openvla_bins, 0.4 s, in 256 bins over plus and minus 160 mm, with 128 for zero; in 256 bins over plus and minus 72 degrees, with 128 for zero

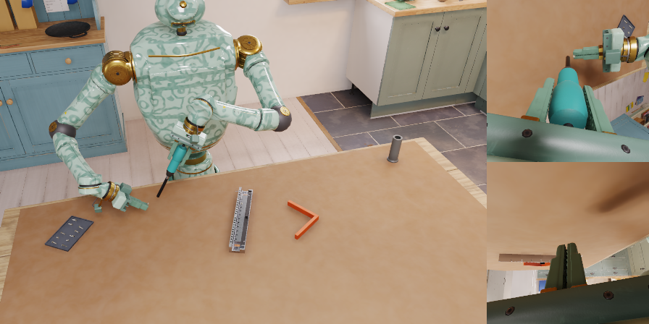R -357 158 1557, 73 41 55, -38 -43 82, 2. L -225 -11 1469, -46 78 42, -89 -43 -17, 37. Base. Camera 1108, -1 -80 -60

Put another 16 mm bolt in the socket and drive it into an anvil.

139 127 129 141 137 132 6 122 133 131 128 128 129 63 128 128 128
